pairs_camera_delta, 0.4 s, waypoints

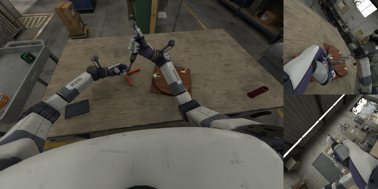R -59 -223 424, -67 37 -64, -54 -84 9, 0, tips 67 94 80, 22 35 64, 5 32 59, -11 29 55, -27 35 66. L -81 -149 627, 93 34 -10, -33 72 -61, 0, tips 17 -36 106, 18 -58 108, 7 -44 68, -10 -41 60, -22 -41 54. Base. Camera 602, 0 -50 -87

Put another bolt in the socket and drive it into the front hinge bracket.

R: position x=+0 y=+0 z=-2 rotation rx=+0.4 ry=+0.3 rz=+0.4 thumb thumb_x=-4 thumb_y=+2 thumb_z=+0 index index_x=+0 index_y=+1 index_z=-3 middle middle_x=+0 middle_y=+4 middle_z=-1 ring ring_x=+0 ring_y=+3 ring_z=-4 little little_x=+0 little_y=+1 little_z=-3 | L: position x=-7 y=-1 z=+1 grip=-1 thumb thumb_x=+0 thumb_y=+0 thumb_z=+0 index index_x=+0 index_y=+0 index_z=+0 middle middle_x=+0 middle_y=+1 middle_z=+5 ring ring_x=+0 ring_y=+1 ring_z=+5 little little_x=+0 little_y=+0 little_z=+2 | base forward=+0 left=-1 turn_left=+0.0
